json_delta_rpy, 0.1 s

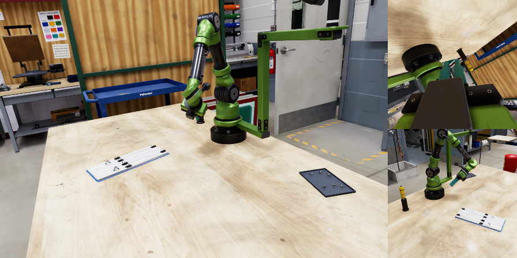R 176 29 148, -35 -70 -62, 67 -65 35, 13. Camera 621 1013 473, -38 -86 -33, -90 43 -8

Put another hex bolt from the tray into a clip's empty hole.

{"arm": {"position": {"x": -0.3, "y": 43.2, "z": -13.1}, "rotation": {"roll": 4.8, "pitch": 6.5, "yaw": 13.3}}}
